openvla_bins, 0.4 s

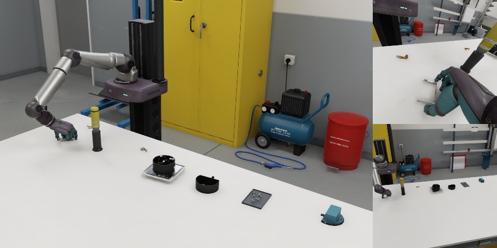R -586 69 2069, -4 71 71, 100 -2 8, 45, tips 15 5 125, 15 88 126, 6 43 74, -10 40 66, -21 39 59. Base. Camera 880, 1 -92 -38

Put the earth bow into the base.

128 128 129 128 128 128 98 128 132 128 128 124 128 128 128 128 128 128 128 128 128 128 128 128 128
